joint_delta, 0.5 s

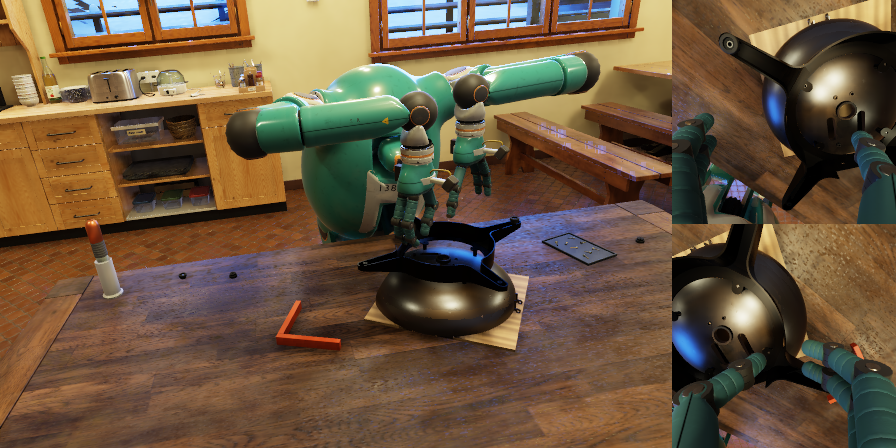R joints 104 64 -68 107 98 -93 132, 474 -162 202, 0 0 -100, 42 -91 0, 33, tips 0 -26 145, 12 25 146, -12 25 146. L joints 114 46 -74 114 -80 89 28, 388 24 202, 0 1 -100, 41 -91 -1, 126, tips 0 75 146, 12 -74 147, -12 -74 147. Torso joints 428. Base. Camera 1197 -618 614, -85 34 -41, 40 91 -8

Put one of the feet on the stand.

R494500498501495505498501t500500500i500500500m500500500 L497498498502496498502478t500481505i500516504m500515504 B500500500
